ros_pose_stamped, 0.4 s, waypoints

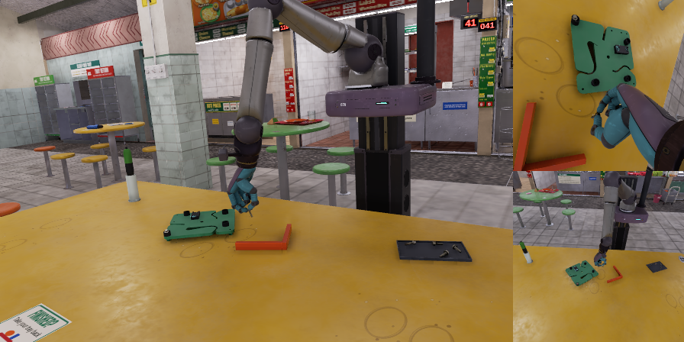R 442 -203 56, -1 42 -91, -6 -91 -42, 0, tips 17 35 106, 19 56 108, 7 44 71, -10 41 63, -22 40 57. Base. Camera 1306 466 421, -79 -58 -22, -57 81 -8
pose: {position: {x: 0.4420, y: -0.2030, z: 0.0561}, orientation: {x: -0.976, y: 0.031, z: 0.012, w: 0.214}}
gripper: {position: 0.0002}
thumb: {thumb_x: 0.0175, thumb_y: 0.0346, thumb_z: 0.1060}
index: {index_x: 0.0186, index_y: 0.0557, index_z: 0.1077}
middle: {middle_x: 0.0065, middle_y: 0.0440, middle_z: 0.0705}
ring: {ring_x: -0.0101, ring_y: 0.0409, ring_z: 0.0626}
little: {little_x: -0.0217, little_y: 0.0397, little_z: 0.0568}
base: {forward: 0.0000, left: 0.0000, turn_left: 0.000}

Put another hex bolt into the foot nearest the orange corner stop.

pose: {position: {x: 0.4497, y: -0.2779, z: 0.0590}, orientation: {x: -0.957, y: 0.148, z: -0.089, w: 0.232}}
gripper: {position: 0.0000}
thumb: {thumb_x: 0.0175, thumb_y: 0.0361, thumb_z: 0.1054}
index: {index_x: 0.0185, index_y: 0.0548, index_z: 0.1069}
ring: {ring_x: -0.0102, ring_y: 0.0410, ring_z: 0.0623}
little: {little_x: -0.0215, little_y: 0.0397, little_z: 0.0568}
